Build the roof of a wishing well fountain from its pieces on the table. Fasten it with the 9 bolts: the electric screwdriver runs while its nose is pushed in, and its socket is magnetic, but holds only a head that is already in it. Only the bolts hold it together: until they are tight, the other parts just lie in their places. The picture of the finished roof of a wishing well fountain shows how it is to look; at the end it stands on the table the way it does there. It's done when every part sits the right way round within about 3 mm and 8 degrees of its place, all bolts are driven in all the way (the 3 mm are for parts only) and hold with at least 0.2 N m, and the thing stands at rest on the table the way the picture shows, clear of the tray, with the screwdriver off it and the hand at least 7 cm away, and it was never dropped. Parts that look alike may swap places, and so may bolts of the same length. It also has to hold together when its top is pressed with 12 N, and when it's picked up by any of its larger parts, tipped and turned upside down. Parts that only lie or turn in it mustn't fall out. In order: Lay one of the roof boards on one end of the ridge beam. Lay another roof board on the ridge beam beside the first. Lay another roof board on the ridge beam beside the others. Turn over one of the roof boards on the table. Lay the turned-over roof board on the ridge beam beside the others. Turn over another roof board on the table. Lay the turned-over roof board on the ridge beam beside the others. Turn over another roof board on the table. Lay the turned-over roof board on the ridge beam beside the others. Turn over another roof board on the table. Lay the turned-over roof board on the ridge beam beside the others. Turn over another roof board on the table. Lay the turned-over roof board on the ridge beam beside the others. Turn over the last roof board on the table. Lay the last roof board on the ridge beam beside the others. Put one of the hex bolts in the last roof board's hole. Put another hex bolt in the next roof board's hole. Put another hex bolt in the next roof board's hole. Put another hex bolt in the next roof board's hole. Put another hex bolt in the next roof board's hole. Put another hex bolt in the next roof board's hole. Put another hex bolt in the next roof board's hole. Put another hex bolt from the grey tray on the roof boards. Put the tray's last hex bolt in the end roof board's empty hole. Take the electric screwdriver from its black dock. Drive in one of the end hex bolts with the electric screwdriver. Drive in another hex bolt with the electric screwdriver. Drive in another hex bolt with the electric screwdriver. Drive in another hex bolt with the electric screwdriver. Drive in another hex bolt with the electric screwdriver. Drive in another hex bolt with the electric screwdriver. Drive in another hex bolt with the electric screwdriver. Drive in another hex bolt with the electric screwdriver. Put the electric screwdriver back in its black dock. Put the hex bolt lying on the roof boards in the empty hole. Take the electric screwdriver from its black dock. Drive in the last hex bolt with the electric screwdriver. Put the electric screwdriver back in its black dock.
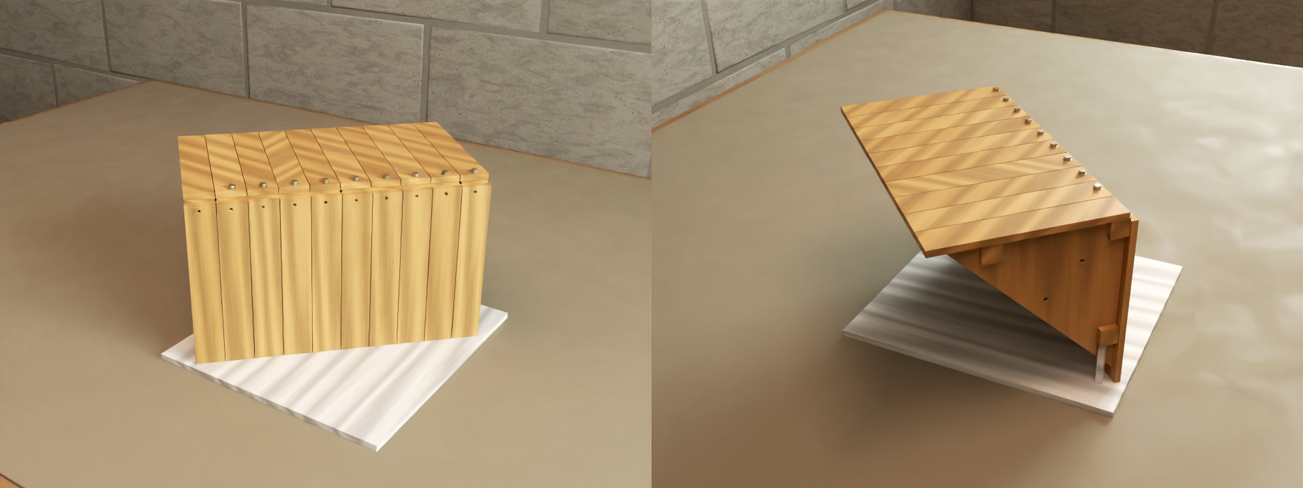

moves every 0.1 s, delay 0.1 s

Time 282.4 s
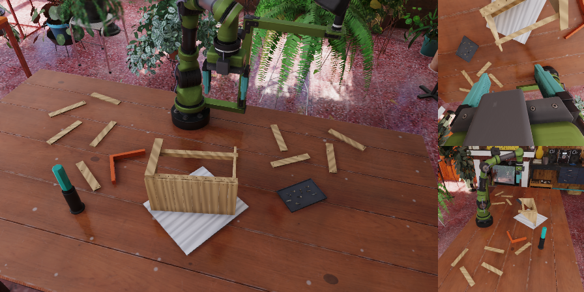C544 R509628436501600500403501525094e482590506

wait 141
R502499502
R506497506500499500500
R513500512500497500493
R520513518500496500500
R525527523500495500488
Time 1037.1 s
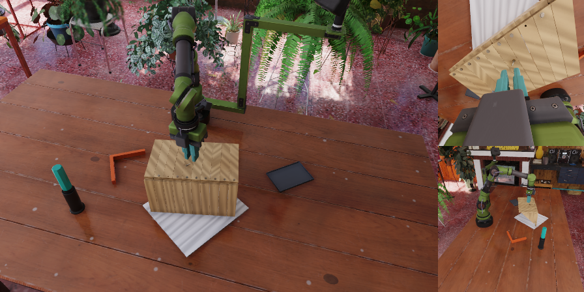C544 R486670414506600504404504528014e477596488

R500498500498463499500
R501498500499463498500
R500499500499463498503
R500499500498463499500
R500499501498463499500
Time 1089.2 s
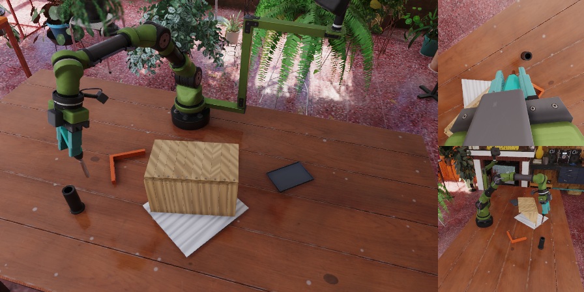C544 R402650396481594473420500560032e454607476

R460523506499511501500
R468521504499509500500
R478519503499506500500
R488518502500503501500
R496518501500502501500
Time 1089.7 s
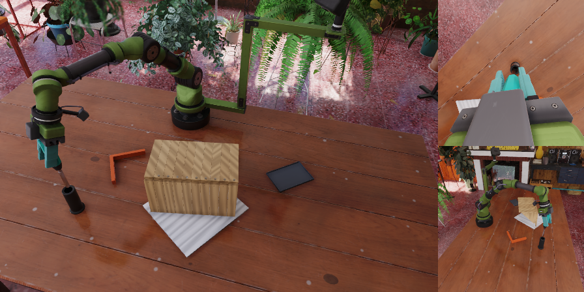C544 R386663397476594476430500571032e448612473

R500521501
R501527501
R501532500
R501531501
R502526501
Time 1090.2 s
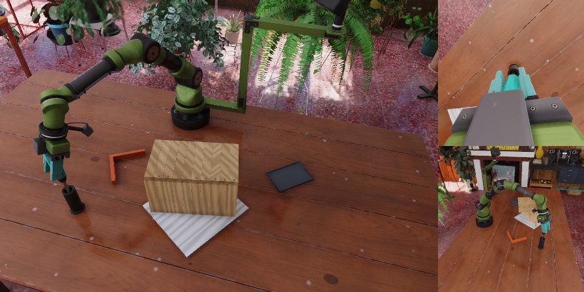C544 R386677398475594476430500572032e448613472

R501522500
R500520499
R499516500
R500512501
hold
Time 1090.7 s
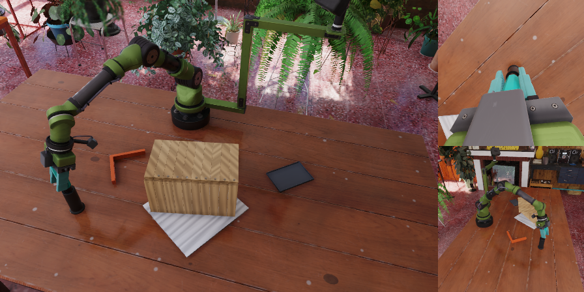C544 R386687398475594476430500572032e448614471

R500501500
hold
hold
R500500500500500500522
hold
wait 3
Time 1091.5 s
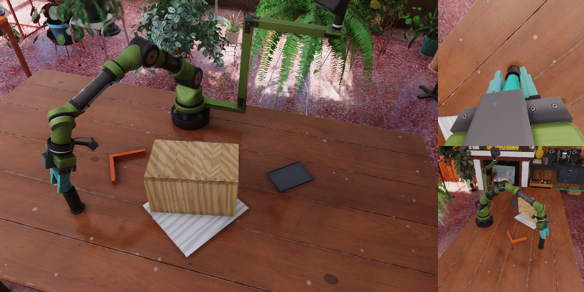C544 R386688398475594476430500572051e447615471

hold
R501498501
R503489503
R506478506
R509468508
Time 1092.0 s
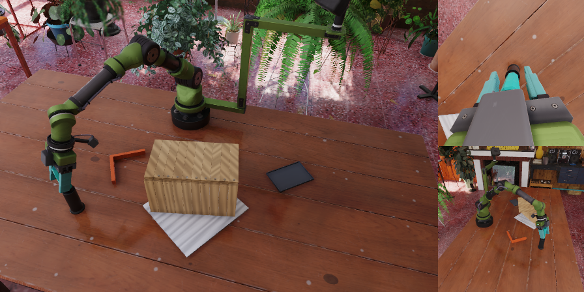C544 R388683399475594476430500572054e449612473

R510463510
R509464509
R508470507
R506478505
R504486503
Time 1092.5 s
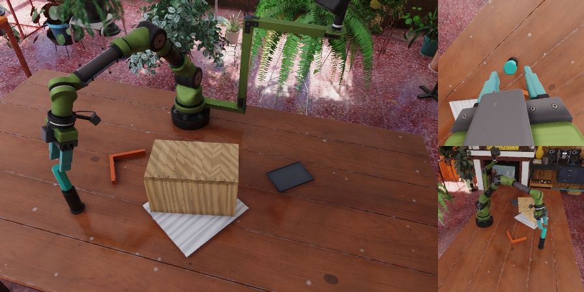C544 R392665404475594476430500572054e453605479

R502493501
hold
hold
hold
hold
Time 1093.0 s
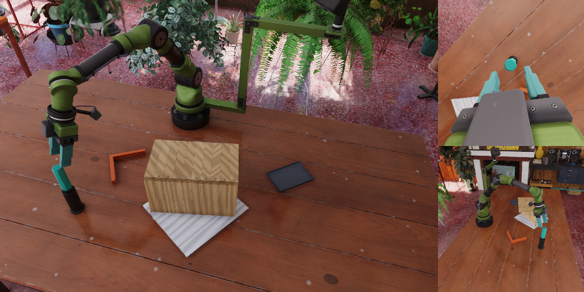C544 R393664404475594476430500572054e454605479

hold
hold
hold
hold
hold
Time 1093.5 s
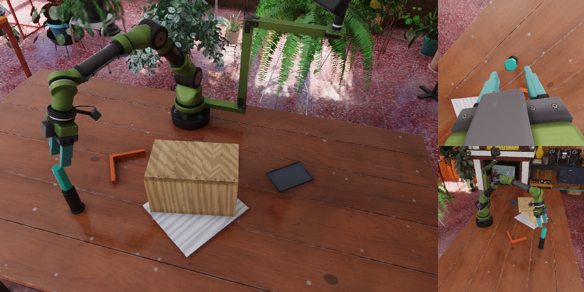C544 R393664404476594476430500572054e454605479

done
